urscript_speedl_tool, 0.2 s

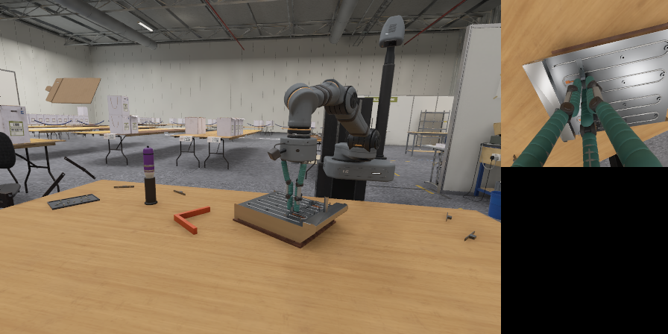R 135 240 662, 0 100 0, -98 0 21, 10. Base. Camera 1086, 0 19 98, 100 -2 0

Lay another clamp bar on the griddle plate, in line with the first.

speedl(in_tool([-0.002, 0.000, 0.019, -0.02, -0.01, 0.00]), a=5)
rq_move(255)
set_base([0.000, 0.000, 0.00])
